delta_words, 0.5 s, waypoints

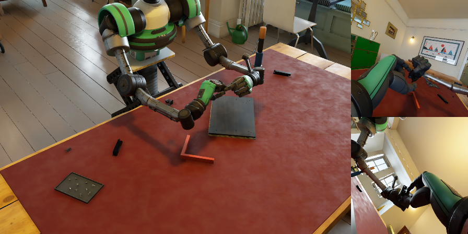R 187 742 1248, 84 23 49, -7 -85 52, 7, tips 17 31 125, 16 61 126, 7 45 64, -10 42 57, -21 41 52. L 202 753 1258, -89 27 -36, -16 56 81, 24, tips 15 -20 124, 15 -74 126, 6 -43 74, -10 -40 66, -21 -39 60. Base. Camera 1720, 0 58 82, 100 0 0

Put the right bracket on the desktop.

R right 0 close 7t501509498i501491497m500500500r500500500l501499501 L right 0 close 9t500495500i500510500m500500500r500500500l500500500 B500500500
